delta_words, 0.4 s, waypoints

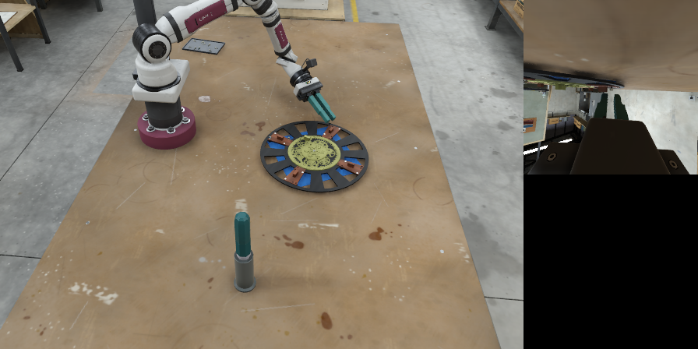R 208 766 1056, 51 37 -77, 83 -1 55, 11. Camera 1563, 0 69 72, 100 0 0

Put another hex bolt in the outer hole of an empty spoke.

R left 22 up 14 away 29 tipaway 7 cw 3 tipright 4
